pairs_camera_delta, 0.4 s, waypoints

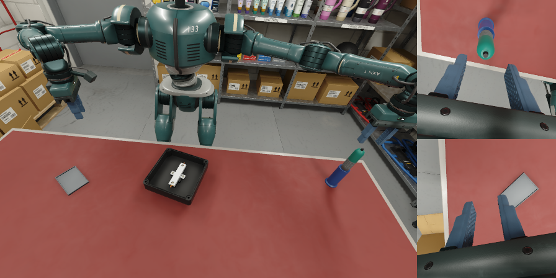R -440 -92 651, -6 70 71, 28 69 -67, 30. L 531 2 622, -5 70 71, -100 -9 2, 50. Base. Camera 677, 5 -70 -71

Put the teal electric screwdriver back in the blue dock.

done
